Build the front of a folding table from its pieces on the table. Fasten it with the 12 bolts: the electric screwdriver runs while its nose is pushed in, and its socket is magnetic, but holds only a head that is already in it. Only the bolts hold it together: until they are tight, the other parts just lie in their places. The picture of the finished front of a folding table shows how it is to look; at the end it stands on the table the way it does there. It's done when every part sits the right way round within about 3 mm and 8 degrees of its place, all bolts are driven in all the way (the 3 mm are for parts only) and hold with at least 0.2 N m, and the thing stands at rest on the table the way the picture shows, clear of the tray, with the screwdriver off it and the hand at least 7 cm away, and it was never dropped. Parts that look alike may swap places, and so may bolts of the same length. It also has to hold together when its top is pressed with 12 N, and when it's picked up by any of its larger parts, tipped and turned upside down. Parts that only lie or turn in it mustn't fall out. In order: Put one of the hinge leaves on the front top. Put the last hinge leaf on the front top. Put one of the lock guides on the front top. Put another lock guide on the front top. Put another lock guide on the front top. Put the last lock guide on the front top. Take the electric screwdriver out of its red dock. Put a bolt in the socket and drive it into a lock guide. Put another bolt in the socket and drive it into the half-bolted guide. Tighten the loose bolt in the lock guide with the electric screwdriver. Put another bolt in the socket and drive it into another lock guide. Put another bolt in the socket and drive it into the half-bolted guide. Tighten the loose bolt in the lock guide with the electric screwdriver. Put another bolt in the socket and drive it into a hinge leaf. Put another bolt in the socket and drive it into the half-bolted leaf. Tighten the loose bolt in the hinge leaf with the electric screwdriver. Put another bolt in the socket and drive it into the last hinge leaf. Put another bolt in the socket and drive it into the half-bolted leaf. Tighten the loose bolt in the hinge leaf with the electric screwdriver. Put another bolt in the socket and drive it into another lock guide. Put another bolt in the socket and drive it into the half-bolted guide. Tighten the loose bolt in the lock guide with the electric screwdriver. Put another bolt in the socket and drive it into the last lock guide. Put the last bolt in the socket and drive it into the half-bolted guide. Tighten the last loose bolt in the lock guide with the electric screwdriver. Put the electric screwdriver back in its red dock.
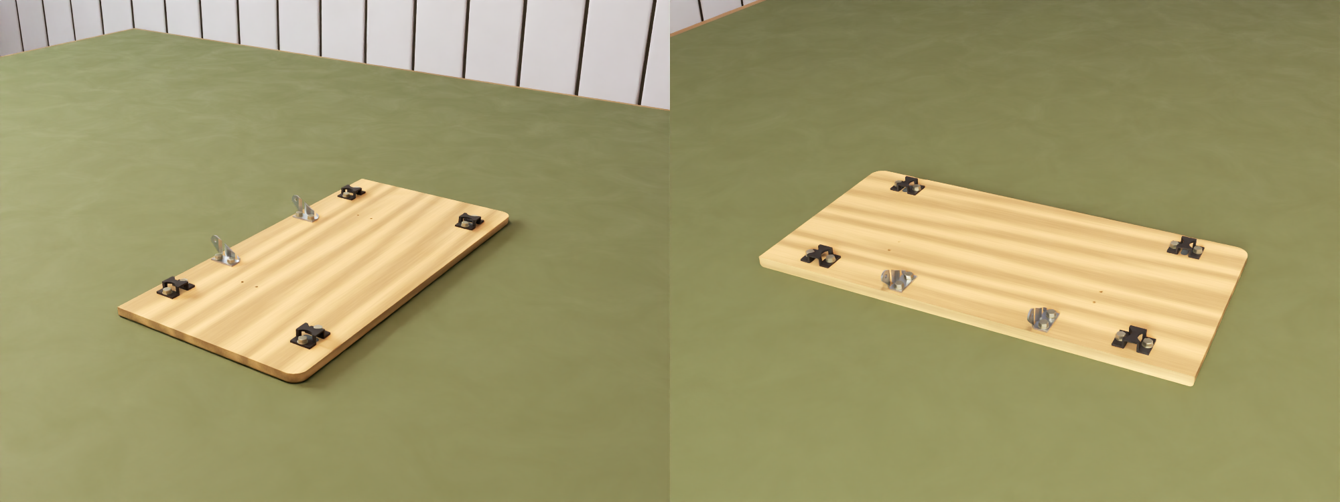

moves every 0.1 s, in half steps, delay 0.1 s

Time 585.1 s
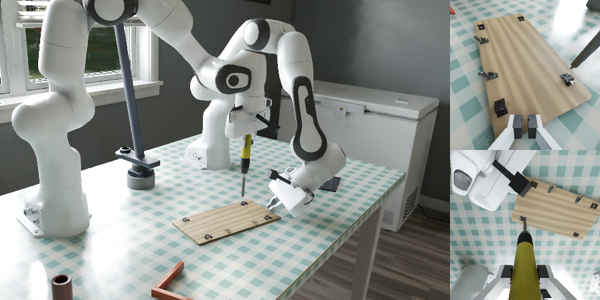C518 R523604586500600500441500419029e427499542 L544652573425563481476500597007e543522639

hold
hold
hold
hold
hold
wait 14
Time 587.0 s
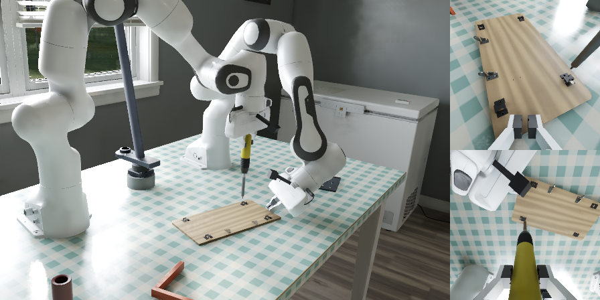C518 R523604586500600500441500419029e427499542 L544652573425563481476500597007e543522639

hold
hold
hold
hold
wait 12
R500504500
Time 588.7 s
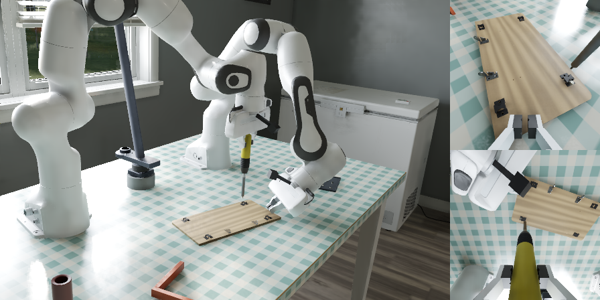C518 R523604586500600500441500419029e427499542 L544652573425563481476500597007e543522639

R500518500
R500528500
R499522498
hold
R500500500
